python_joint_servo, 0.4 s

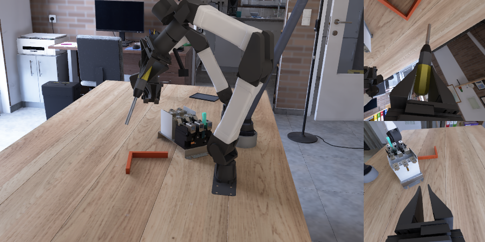R joints 4 29 98 72 27 62, 370 -110 891, -21 88 -43, 96 27 9, 17. L joints 27 -20 91 68 103 -27, 324 229 1046, 67 -9 -74, 59 67 45, 30. Camera 65 1336 1302, 12 -94 -33, -99 -14 3
right.servo_j([0.065, 0.511, 1.714, 1.264, 0.469, 1.089])
right.gripper.move(0.017)
left.servo_j([0.474, -0.342, 1.580, 1.192, 1.795, -0.474])
left.gripper.move(0.030)

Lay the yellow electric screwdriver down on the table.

left.servo_j([0.294, -0.303, 1.731, 1.161, 1.876, -0.728])
left.gripper.move(0.020)
